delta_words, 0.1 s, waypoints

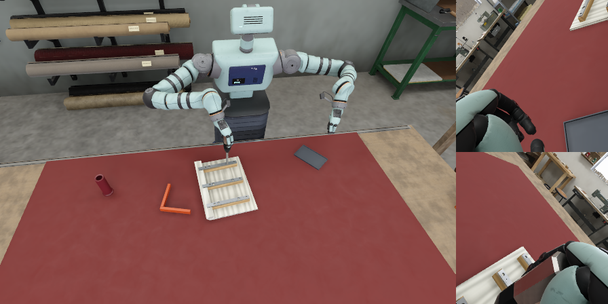R 7 792 762, 8 100 3, 46 -1 -89, 25, tips 5 20 103, 19 58 106, 3 58 105. L 490 810 855, 0 100 0, 21 0 98, 2, tips 15 -29 91, 15 -51 91, 6 -36 63. Base. Camera 981, 1 75 66, 100 -1 0

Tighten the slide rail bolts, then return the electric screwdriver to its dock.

R left 1 down 1 away 1 tipaway 1 close 15t510523493i498484495m501491498 L up 1 tipaway 0 open 1t500500500i500500500m500500500 B500500500
